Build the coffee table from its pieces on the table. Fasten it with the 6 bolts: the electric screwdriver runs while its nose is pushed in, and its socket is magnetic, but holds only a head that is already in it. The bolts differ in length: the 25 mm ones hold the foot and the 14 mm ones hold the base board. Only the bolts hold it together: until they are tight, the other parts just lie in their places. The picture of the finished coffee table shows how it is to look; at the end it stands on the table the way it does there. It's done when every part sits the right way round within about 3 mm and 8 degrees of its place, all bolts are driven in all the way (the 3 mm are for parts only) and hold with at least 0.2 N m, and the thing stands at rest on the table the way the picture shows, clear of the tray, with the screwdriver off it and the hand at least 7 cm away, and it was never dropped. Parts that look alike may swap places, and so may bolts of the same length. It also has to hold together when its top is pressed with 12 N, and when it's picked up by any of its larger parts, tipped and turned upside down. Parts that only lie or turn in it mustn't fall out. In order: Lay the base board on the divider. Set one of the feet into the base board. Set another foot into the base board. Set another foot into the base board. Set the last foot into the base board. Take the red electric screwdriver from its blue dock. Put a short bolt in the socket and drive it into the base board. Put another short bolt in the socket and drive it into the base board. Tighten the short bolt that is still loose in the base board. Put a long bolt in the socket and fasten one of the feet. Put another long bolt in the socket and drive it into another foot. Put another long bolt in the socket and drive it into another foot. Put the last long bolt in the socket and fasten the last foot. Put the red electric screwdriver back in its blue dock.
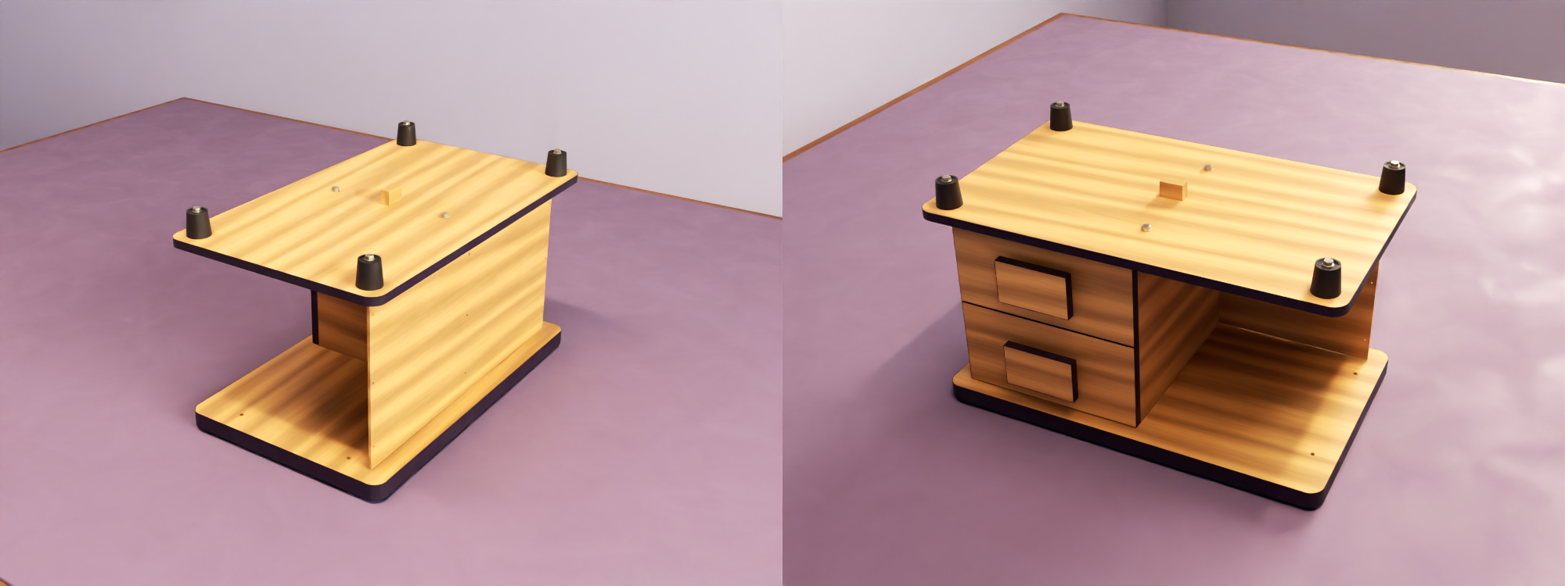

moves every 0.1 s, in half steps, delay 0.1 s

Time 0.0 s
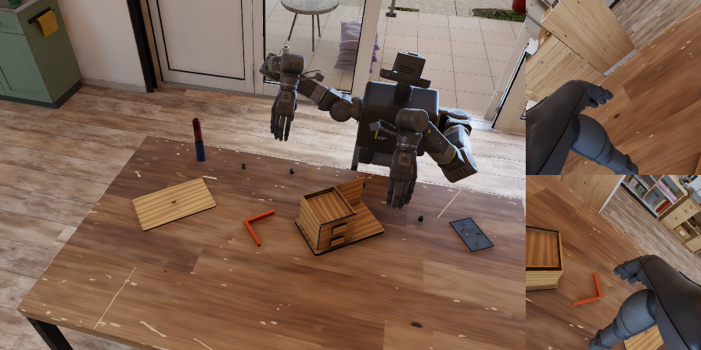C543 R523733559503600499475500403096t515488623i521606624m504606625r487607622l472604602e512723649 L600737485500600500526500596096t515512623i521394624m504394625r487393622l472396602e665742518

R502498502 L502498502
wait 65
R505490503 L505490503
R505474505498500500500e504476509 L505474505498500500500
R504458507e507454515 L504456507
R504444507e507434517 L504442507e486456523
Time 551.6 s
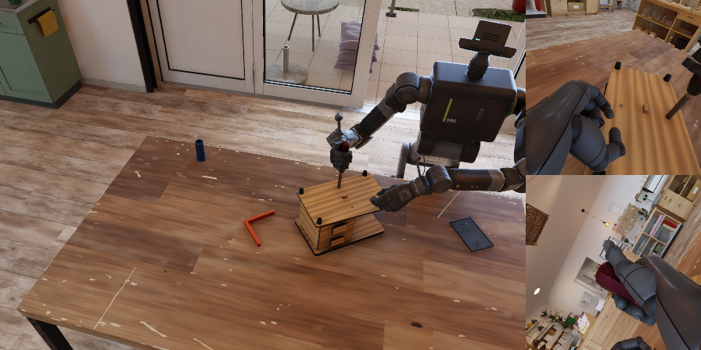C543 R579742527556469423418491444000t567596577i521534581m505528568r489527564l473538572e608800633 L600776515447567552571501571006t517468606i518438608m506456574r490459565l479461559e721749514

hold
hold
hold
hold
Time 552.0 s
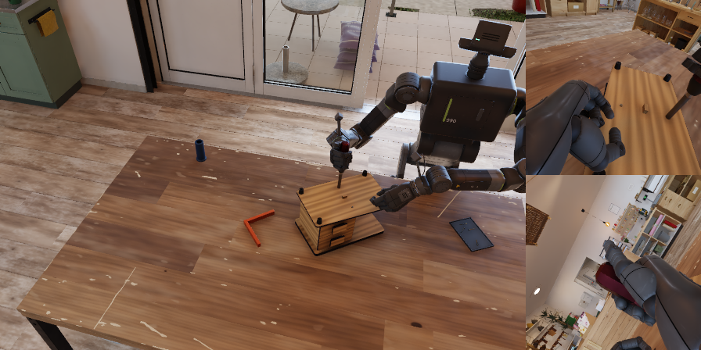C543 R579742527556469423418491444000t567596577i521534581m505528568r489527564l473538572e608800633 L600776515447567552571501571006t517468606i518438608m506456574r490459565l479461559e721749514

hold
hold
hold
hold
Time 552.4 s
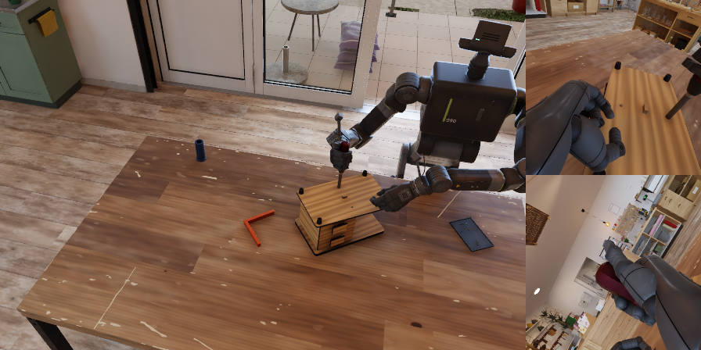C543 R579742527556469423418491444000t567596577i521534581m505528568r489527564l473538572e608800633 L600776515447567552571501571006t517468606i518438608m506456574r490459565l479461559e721749514

hold
hold
hold
hold
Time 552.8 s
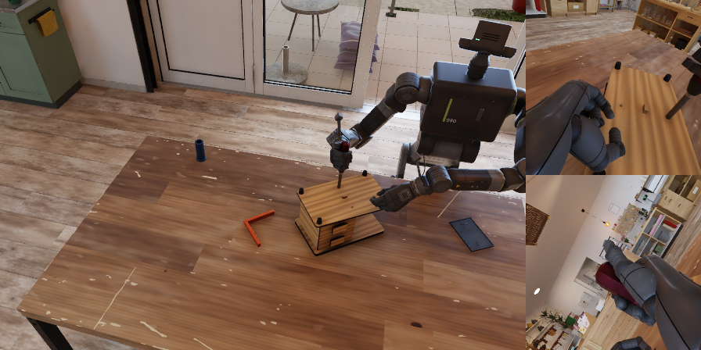C543 R579742527556469423418491444000t567596577i521534581m505528568r489527564l473538572e608800633 L600776515447567552571501571006t517468606i518438608m506456574r490459565l479461559e721749514

hold
hold
hold
hold
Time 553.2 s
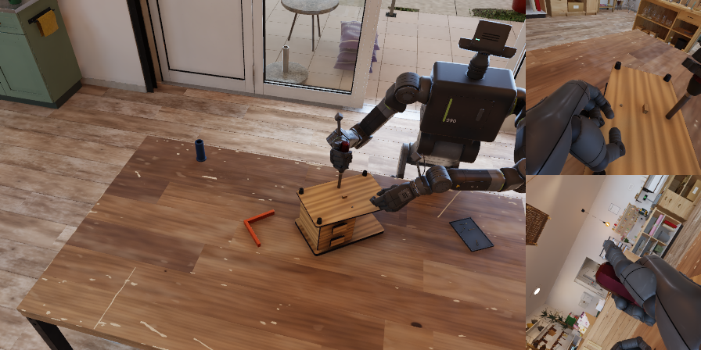C543 R579742527556469423418491444000t567596577i521534581m505528568r489527564l473538572e608800633 L600776515447567552571501571006t517468606i518438608m506456574r490459565l479461559e721749514

hold
hold
hold
hold
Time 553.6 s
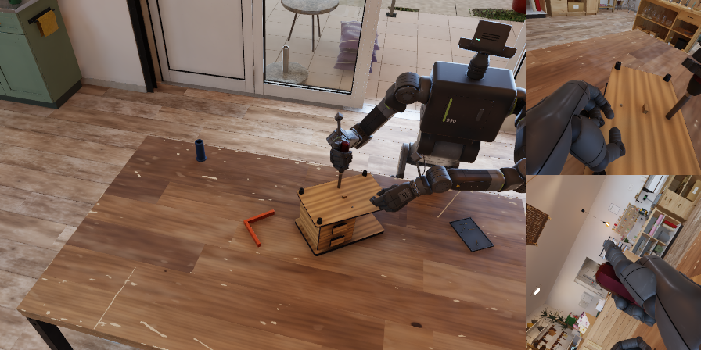C543 R579742527556469423418491444000t567596577i521534581m505528568r489527564l473538572e608800633 L600776515447567552571501571006t517468606i518438608m506456574r490459565l479461559e721749514

hold
hold
hold
hold
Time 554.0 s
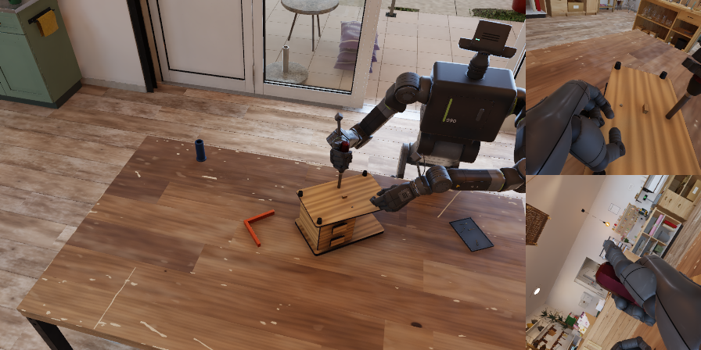C543 R579742527556469423418491444000t567596577i521534581m505528568r489527564l473538572e608800633 L600776515447567552571501571006t517468606i518438608m506456574r490459565l479461559e721749514

hold
hold
hold
hold
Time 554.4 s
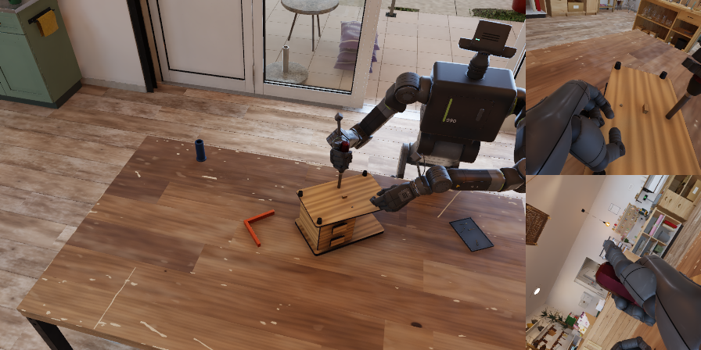C543 R579742527556469423418491444000t567596577i521534581m505528568r489527564l473538572e608800633 L600776515447567552571501571006t517468606i518438608m506456574r490459565l479461559e721749514

hold
hold
hold
hold
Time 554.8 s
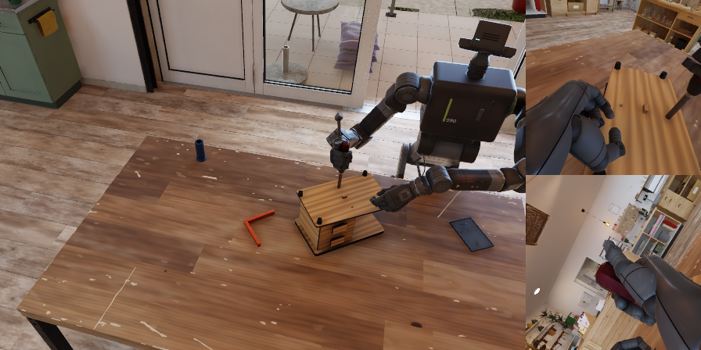C543 R579742527556469423418491444000t567596577i521534581m505528568r489527564l473538572e608800633 L600776515447567552571501571006t517468606i518438608m506456574r490459565l479461559e721749514

hold
hold
hold
hold
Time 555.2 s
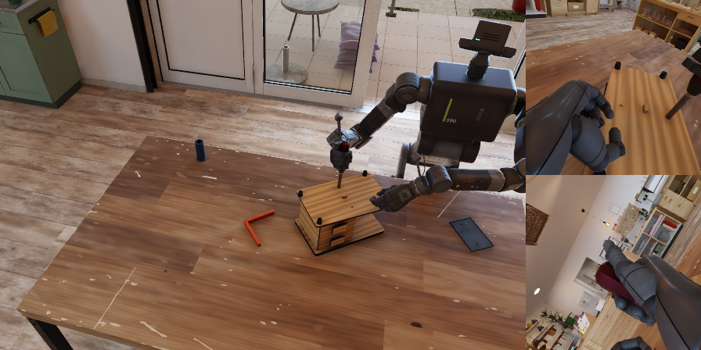C543 R579742527556469423418491444000t567596577i521534581m505528568r489527564l473538572e608800633 L600776515447567552571501571006t517468606i518438608m506456574r490459565l479461559e721749514

hold
hold
hold
hold
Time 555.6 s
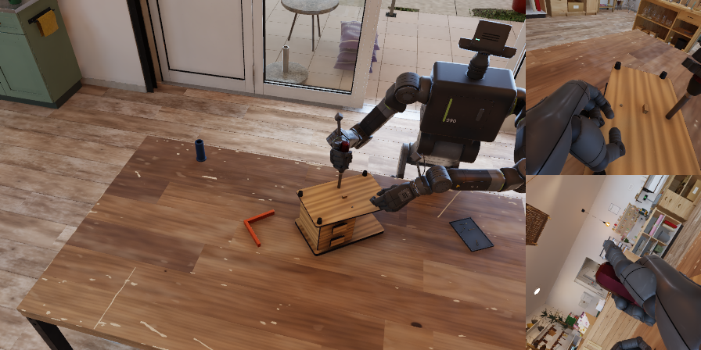C543 R579742527556469423418491444000t567596577i521534581m505528568r489527564l473538572e608800633 L600776515447567552571501571006t517468606i518438608m506456574r490459565l479461559e721749514

hold
hold
hold
hold
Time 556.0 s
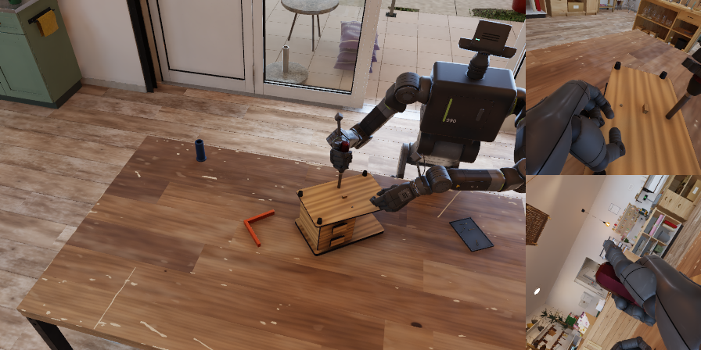C543 R579742527556469423418491444000t567596577i521534581m505528568r489527564l473538572e608800633 L600776515447567552571501571006t517468606i518438608m506456574r490459565l479461559e721749514

hold
hold
hold
hold
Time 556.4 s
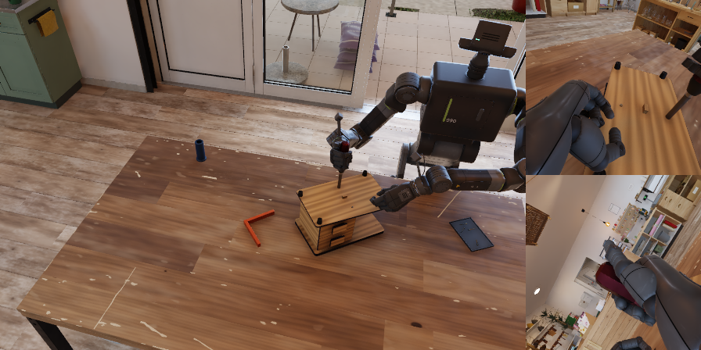C543 R579742527556469423418491444000t567596577i521534581m505528568r489527564l473538572e608800633 L600776515447567552571501571006t517468606i518438608m506456574r490459565l479461559e721749514

R500506502
R500502502
R502500500
R502496500
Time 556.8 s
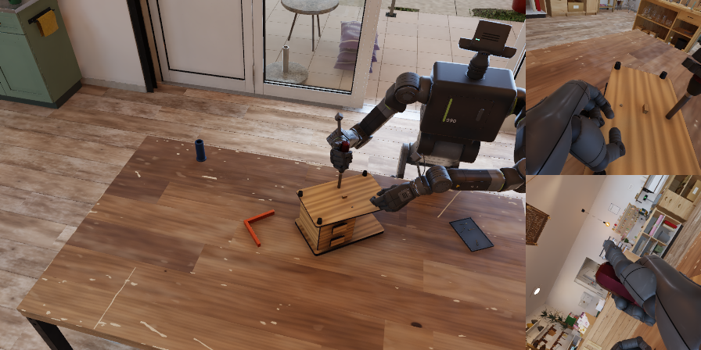C543 R579741527556469423418491444000t567596577i521534581m505528568r489527564l473538572e608800633 L600776515447567552571501571006t517468606i518438608m506456574r490459565l479461559e721749514

R502494500
R502494500
R502490502
R505486503l500500497
